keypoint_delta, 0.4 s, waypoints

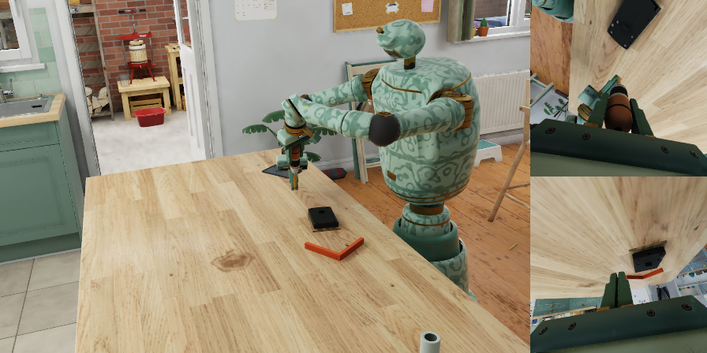R 62 719 1720, 3 69 -73, 100 0 4, 2. L 65 576 1642, -3 90 44, -84 22 -49, 35. Base. Camera 1566, -2 37 93, 100 6 0

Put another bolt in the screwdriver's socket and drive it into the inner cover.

R500499500504499500495499499 L499508504529492518472507484 B500500500
